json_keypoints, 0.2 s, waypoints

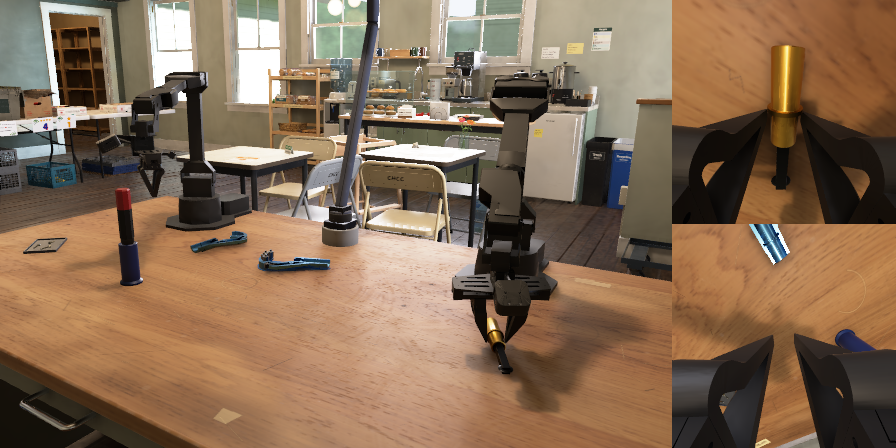R 366 -308 169, 1 0 -100, 53 85 1, 19. L 377 545 22, -10 -1 -99, -45 89 4, 31. Camera 1244 777 450, -81 -52 -26, -54 84 0
{"right": {"points": [364.3, -308.4, 288.9, 355.5, -324.5, 168.8, 375.9, -291.6, 169.1]}, "left": {"points": [389.5, 546.7, 141.4, 365.6, 567.9, 23.0, 388.4, 522.9, 21.1]}}

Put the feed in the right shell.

{"right": {"points": [364.4, -308.3, 288.6, 355.6, -324.3, 168.5, 375.9, -291.6, 168.8]}, "left": {"points": [387.6, 549.8, 141.5, 365.3, 568.3, 22.3, 388.5, 523.4, 21.7]}}
